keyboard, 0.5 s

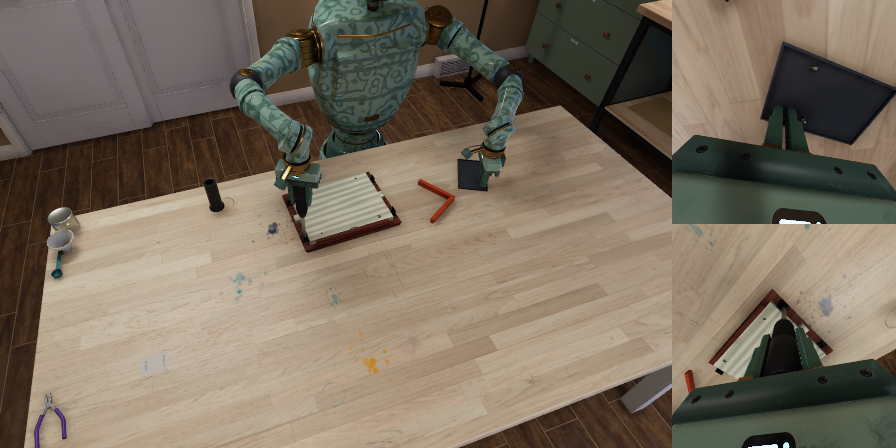R -108 863 865, 0 100 0, -98 0 20, 33. L 470 1015 1093, 0 100 0, 6 0 100, 6. Base. Camera 1030, -1 74 67, 100 1 0

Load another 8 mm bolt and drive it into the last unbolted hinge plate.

R> w1 x33 L> x6
